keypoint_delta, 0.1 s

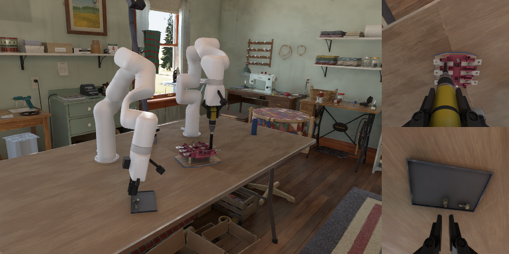R -202 519 941, -20 98 -7, 34 0 -94, 12. L 124 318 1369, -1 100 4, -91 0 -41, 36. Camera 1345, 1 28 96, 100 -3 0

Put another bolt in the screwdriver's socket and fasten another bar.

R500500500 L499501500515499506487499493
